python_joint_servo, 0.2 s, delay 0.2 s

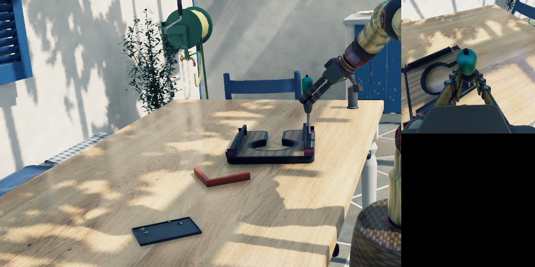R joints 72 -15 87 39 51 47 -80, 404 -612 151, 69 -26 -67, -35 -94 0, 30. Torso joints 32. Base. Camera 21 1320 591, 36 -89 -26, -93 -36 -8
arm.servo_j([1.249, -0.264, 1.517, 0.688, 0.898, 0.829, -1.402])
arm.gripper.move(0.030)
torso.move(0.032)
base.move(0.000, 0.000, 0.000)

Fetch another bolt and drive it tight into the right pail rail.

arm.servo_j([1.252, -0.266, 1.522, 0.690, 0.906, 0.832, -1.410])
arm.gripper.move(0.000)
